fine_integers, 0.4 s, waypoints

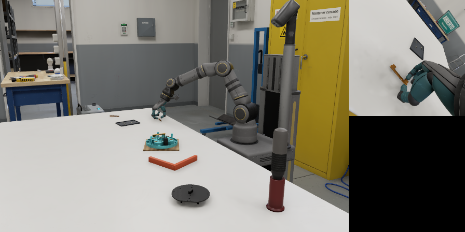R 429 -320 2, -8 0 -100, 100 -5 -8, 8, tips 15 25 90, 15 53 92, 5 36 62. Base. Camera 1070 1349 448, -39 -89 -23, -91 41 -1
42863,-31970,171,-22350,-21263,900,775,1475,2460,9018,1468,5344,9178,534,3645,6199,0,0,0

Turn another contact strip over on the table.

42417,-31889,533,-22351,-21256,899,761,1482,2468,9019,1468,5444,9178,528,3659,6217,0,4,0
